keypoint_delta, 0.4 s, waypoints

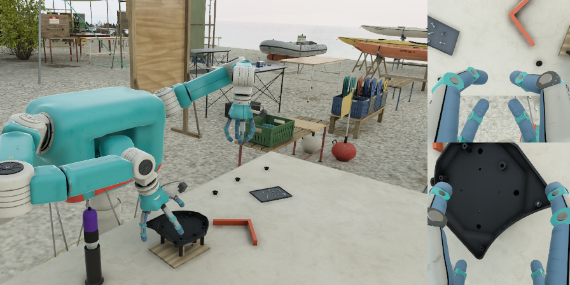R -119 549 921, 27 92 28, -64 39 -66, 126, tips 0 -73 123, 73 0 123, 0 73 123, -73 0 123. L 105 388 1211, 0 100 0, 13 0 -99, 39, tips 0 26 123, 26 0 123, 0 -26 123, -26 0 123. Base. Camera 675, 1 32 95, 100 -5 0

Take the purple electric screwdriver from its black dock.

R494454498446537445536473538t500537504i447500501m500447501r553500501 L500500500501500496499500504t500501500i500500500m500500500r500500500 B500500500
